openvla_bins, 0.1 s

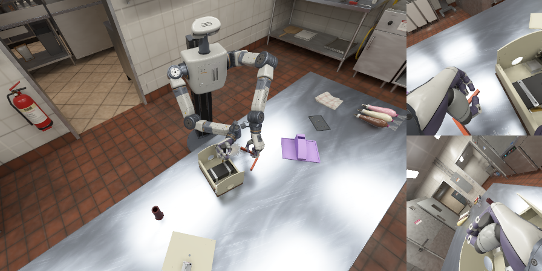R 116 118 1064, 12 73 -68, -99 9 -8, 0, tips 17 31 122, 22 43 123, 5 41 122, -10 39 74, -21 38 72. L 270 109 1155, -31 68 67, -51 -71 48, 4, tips 18 -33 107, 18 -61 108, 7 -44 74, -10 -40 66, -22 -39 59. Base. Camera 1075, -7 -66 -75

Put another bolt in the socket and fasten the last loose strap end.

128 126 126 128 128 128 0 128 128 128 128 128 128 128 128 128 128 128 128 128 128 128 128 128 128 128 128 128 10 128 128 128 128 128 128 128 128 128 128 128 128 128 128 128 128 128 128
